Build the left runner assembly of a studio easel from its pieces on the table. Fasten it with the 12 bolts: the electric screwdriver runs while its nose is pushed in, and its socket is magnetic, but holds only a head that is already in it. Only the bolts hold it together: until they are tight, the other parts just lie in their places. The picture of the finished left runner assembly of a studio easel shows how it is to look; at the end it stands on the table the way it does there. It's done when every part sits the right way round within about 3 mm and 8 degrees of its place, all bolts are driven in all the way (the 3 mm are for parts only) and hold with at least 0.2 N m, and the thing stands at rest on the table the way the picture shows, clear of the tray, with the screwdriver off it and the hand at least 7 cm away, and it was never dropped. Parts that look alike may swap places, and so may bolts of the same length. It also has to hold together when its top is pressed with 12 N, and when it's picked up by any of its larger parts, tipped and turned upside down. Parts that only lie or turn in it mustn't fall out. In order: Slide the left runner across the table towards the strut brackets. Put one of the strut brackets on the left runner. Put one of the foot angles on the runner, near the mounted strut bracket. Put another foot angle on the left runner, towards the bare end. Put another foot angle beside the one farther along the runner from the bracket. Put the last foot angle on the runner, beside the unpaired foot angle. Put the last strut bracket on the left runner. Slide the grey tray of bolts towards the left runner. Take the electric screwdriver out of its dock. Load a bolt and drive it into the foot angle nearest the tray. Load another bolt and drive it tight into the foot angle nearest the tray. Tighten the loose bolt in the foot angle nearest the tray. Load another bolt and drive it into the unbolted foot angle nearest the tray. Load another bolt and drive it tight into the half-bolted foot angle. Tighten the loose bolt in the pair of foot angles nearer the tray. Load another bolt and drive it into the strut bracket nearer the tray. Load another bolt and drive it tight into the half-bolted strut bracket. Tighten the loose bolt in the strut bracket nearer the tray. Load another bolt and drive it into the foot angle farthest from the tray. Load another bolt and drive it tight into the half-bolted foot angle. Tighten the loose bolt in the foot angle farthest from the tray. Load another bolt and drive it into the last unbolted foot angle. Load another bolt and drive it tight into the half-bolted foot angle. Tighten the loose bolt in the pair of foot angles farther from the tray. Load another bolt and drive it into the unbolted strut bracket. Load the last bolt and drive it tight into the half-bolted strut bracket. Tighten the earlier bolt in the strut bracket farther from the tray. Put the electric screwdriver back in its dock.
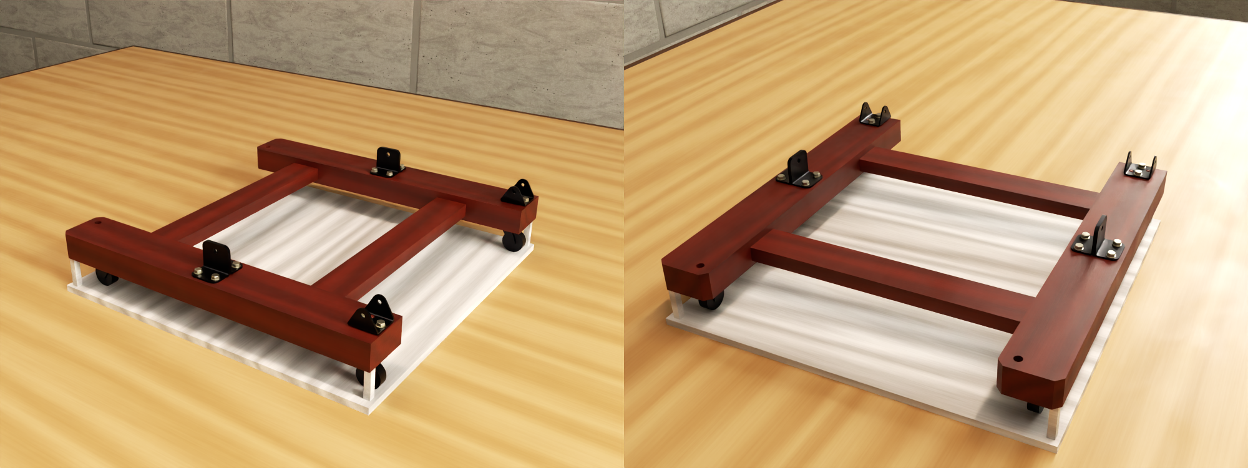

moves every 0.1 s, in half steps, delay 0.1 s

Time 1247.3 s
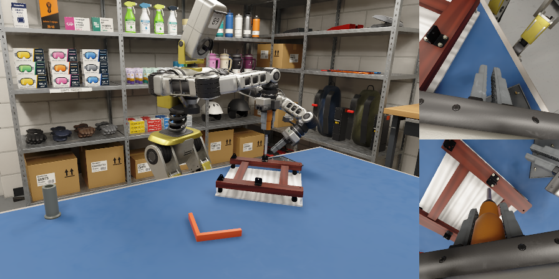C515 R557577571500600500579500561035e494531535 L571612601431572506511502599009e580556661

L548520503483562454500
L548520500477562456500
L547520496473560460500e510478523
L544518496471558464500
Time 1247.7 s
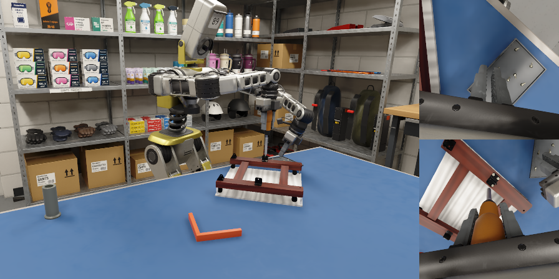C515 R557577571500600500579500561035e494531535 L582617601467592520556502583009e581551659

L537516494471552470500
L532514494472544477500
L523510496480532486500
L513506497488518492500
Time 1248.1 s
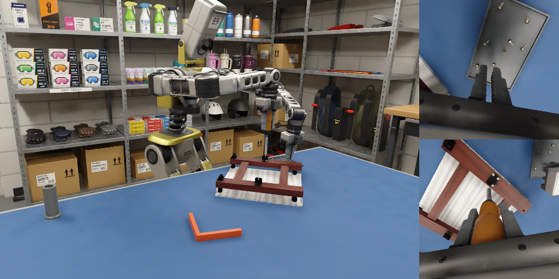C515 R557577571501600500579499561035e494531535 L591620600495600505585501553009e583549667

L506502498493508495500
hold
L500500500
hold
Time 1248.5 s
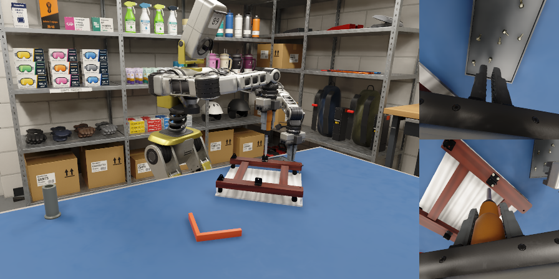C515 R557577571501600500579499561035e494531535 L593621600500600500589500545009e583549669

hold
hold
hold
hold
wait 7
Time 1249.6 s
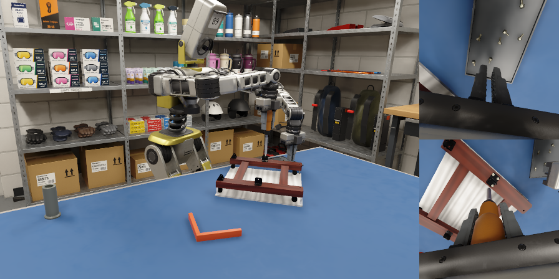C515 R557577571501600500579499561035e494531535 L593621600500600500589500546009e583549669

hold
hold
hold
hold
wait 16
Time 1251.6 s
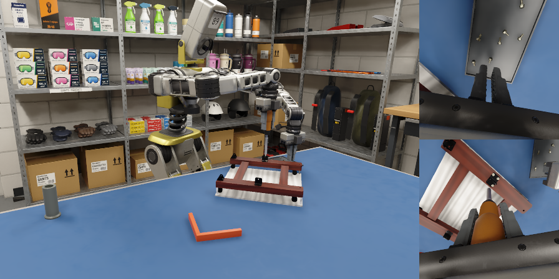C515 R557577571501600500579499561035e494531535 L593621600500600500589500546009e583549669

hold
hold
hold
hold
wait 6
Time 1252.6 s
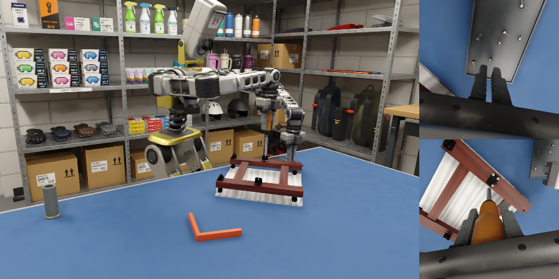C515 R557577571501600500579499561035e494531535 L593621600500600500589500546009e583549669

hold
hold
hold
hold
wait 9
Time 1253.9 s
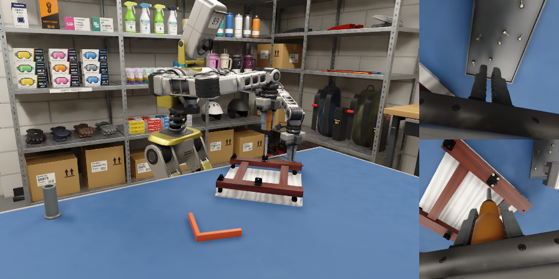C515 R557577571501600500579499561035e494531535 L593621600500600500589500546009e583549669

hold
hold
hold
hold
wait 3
